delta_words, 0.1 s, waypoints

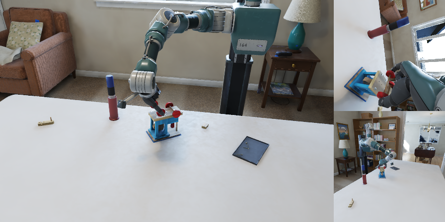R -33 526 913, 49 84 24, -43 0 90, 53, tips 15 0 125, 15 92 125, 6 44 65, -10 42 58, -21 41 52. Base. Camera 662, 1 51 86, 100 -1 0

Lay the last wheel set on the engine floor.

R right 1 down 3 ccw 1 close 15t500507501i500494501m500500500r500500500l501499501 B501501500
